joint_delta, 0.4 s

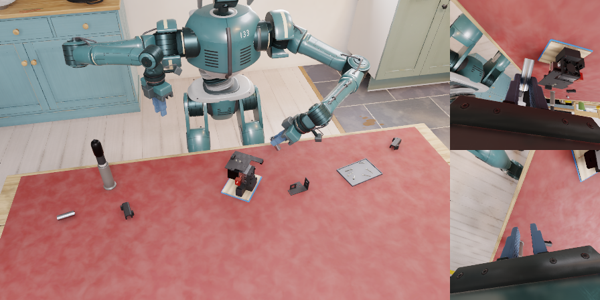R joints 116 77 -99 139 -73 97 116, 284 -272 273, -1 0 -100, 80 60 0, 22. L joints 70 51 -81 101 117 -77 100, 381 129 152, -36 -54 -76, 83 -56 0, 18. Torso joints 389. Base. Camera 1342 -214 1029, -73 12 -68, 17 99 -1

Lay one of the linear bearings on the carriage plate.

R504499503499505503500500 L694256386578247419886482 T497 B500500500
